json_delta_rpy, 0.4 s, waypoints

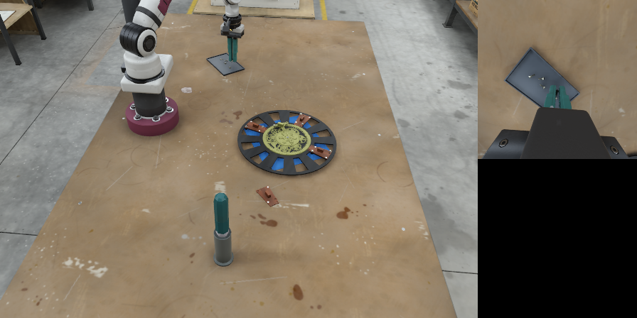R 226 385 793, 1 -1 -100, 97 -26 1, 6. Camera 385 -996 1563, -7 72 -69, 100 10 0

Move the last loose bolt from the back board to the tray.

{"arm": {"position": {"x": 0.2, "y": 0.5, "z": -16.4}, "rotation": {"roll": 0.4, "pitch": 0.2, "yaw": 0.0}, "grip": 0.04}}
